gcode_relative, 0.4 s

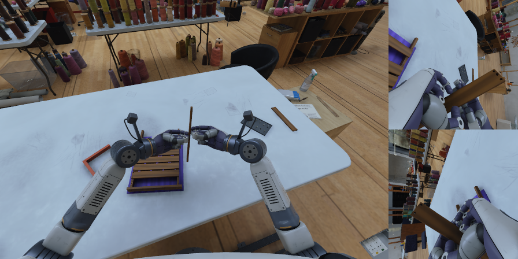R 502 -3 239, 7 99 10, 82 0 -57, 26, tips 16 18 106, 16 75 107, 6 44 74, -10 40 66, -21 39 60. L 490 -6 225, 0 -100 0, -81 0 58, 14, tips 17 -27 107, 18 -68 107, 6 -45 62, -10 -43 56, -22 -41 51. Base. Head -3 49. Camera 127 -3 683, 65 -3 -76, -5 -100 0

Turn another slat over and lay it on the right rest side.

T1 G91 G1 X0.7 Y5.3 Z1.0 A0.0 B0.0 C0.0 S25.8
T2 G91 G1 X0.0 Y0.0 Z0.0 A0.0 B0.0 C0.0 S0.0
